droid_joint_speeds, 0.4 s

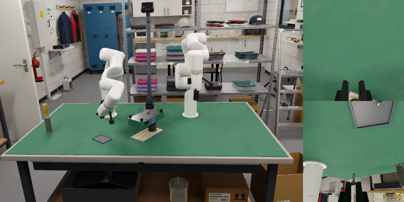R joints 49 29 -35 101 -6 96 -30, 447 -274 158, -54 -49 -69, 67 -74 0, 6. L joints -1 -26 -1 135 -1 71 78, 402 344 270, 0 0 -100, 98 -18 0, 14. Camera 2058 201 797, -94 -8 -32, -8 100 -3

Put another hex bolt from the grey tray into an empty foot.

[-0.20, 0.43, 0.02, -0.64, 0.33, 0.78, 0.25, 1.00, 0.00, 0.00, 0.00, 0.00, 0.00, 0.00, 0.00, 0.84]
